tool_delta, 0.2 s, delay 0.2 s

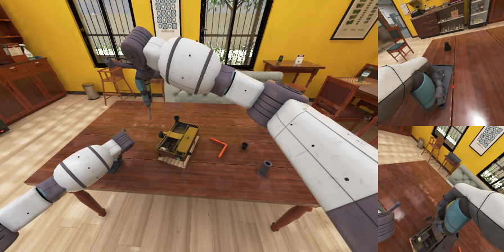R -199 277 552, 2 100 -5, -26 5 97, 24, tips 22 30 152, 34 75 154, 8 75 154. L -464 659 474, -9 97 24, 92 -1 38, 0, tips 24 -48 133, 28 -65 135, 9 -54 91. Base. Head 0 38. Camera 660, 0 62 79, 100 0 0

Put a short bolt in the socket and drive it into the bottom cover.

R500500499500500500485t501519496i498486494m500489495 L500500501t500497499i501504498m500500494 B500500500 E499501
